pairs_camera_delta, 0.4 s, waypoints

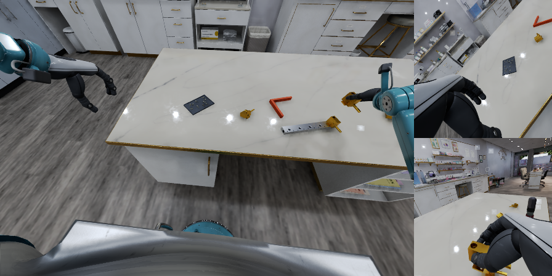R 561 -156 526, -12 -19 97, 99 -12 9, 15, tips 15 32 124, 20 62 125, 4 61 125. L -304 -113 402, -1 57 82, -27 79 -55, 60, tips 15 -9 124, 21 -85 125, 4 -84 125. Base. Camera 538, 0 -57 -82

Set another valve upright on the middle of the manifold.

R: position x=+1 y=+0 z=+0 rotation rx=+0.0 ry=-0.1 rz=+0.0 grip=-15 thumb thumb_x=+1 thumb_y=+15 thumb_z=-5 index index_x=+0 index_y=-8 index_z=-2 middle middle_x=+1 middle_y=-8 middle_z=-4 | L: position x=+1 y=+0 z=+0 rotation rx=+0.0 ry=-0.1 rz=+0.0 grip=+1 thumb thumb_x=+0 thumb_y=+0 thumb_z=+0 index index_x=+0 index_y=+0 index_z=+0 middle middle_x=+0 middle_y=+0 middle_z=+0 | base forward=-6 left=+46 turn_left=+0.0
